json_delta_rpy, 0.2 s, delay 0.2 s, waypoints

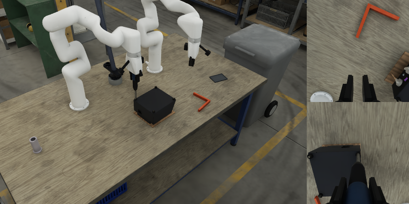R 363 -91 277, 1 0 -100, -100 0 -1, 34. L 440 308 259, 2 -1 -100, 49 -87 1, 14. Camera 1377 -847 1172, -57 50 -65, 66 75 1

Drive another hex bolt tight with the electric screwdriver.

{"right": {"position": {"x": -0.6, "y": 0.0, "z": 2.1}, "rotation": {"roll": -0.2, "pitch": 0.0, "yaw": -0.4}, "grip": 0.00}, "left": {"position": {"x": 0.5, "y": -0.9, "z": -0.4}, "rotation": {"roll": -0.2, "pitch": 0.3, "yaw": -0.1}}}
